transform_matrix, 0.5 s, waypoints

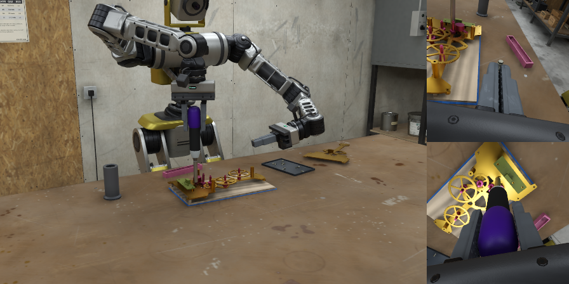R 533 -205 193, -1 1 -100, -50 -86 -1, 35. L 455 45 97, -17 -96 -21, -99 17 0, 2. Base. Camera 1568 -702 450, -85 46 -25, 47 88 -1
right matrix: 0.864 -0.503 -0.005 0.533 -0.503 -0.864 0.013 -0.205 -0.011 -0.009 -1.000 0.193; gripper: 0.035
left matrix: -0.038 -0.985 -0.168 0.455 -0.204 0.172 -0.964 0.045 0.978 -0.002 -0.208 0.097; gripper: 0.002
base: 0.000 0.000 0.000

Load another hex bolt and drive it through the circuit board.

right matrix: 0.865 -0.503 -0.010 0.533 -0.502 -0.865 0.009 -0.203 -0.013 -0.002 -1.000 0.188; gripper: 0.025
left matrix: -0.038 -0.985 -0.168 0.456 -0.204 0.172 -0.964 0.045 0.978 -0.002 -0.208 0.096; gripper: 0.003
